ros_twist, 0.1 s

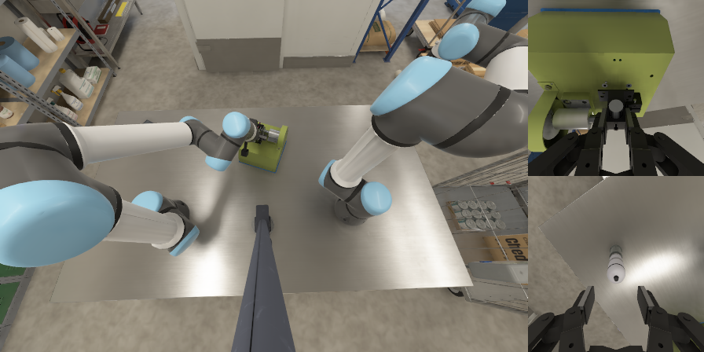R 507 -642 291, 0 0 -100, -87 50 0, 56. L 375 22 174, 47 -17 -87, 35 94 0, 21. Camera -102 -2 840, 39 -1 -92, -3 -100 0

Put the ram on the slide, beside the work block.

right_twist: {linear: {x: 0.000, y: 0.002, z: -0.029}, angular: {x: 0.00, y: 0.00, z: 0.00}}
right_gripper: {position: 0.056}
left_twist: {linear: {x: 0.000, y: 0.001, z: 0.000}, angular: {x: 0.00, y: 0.00, z: 0.00}}
left_gripper: {position: 0.000}
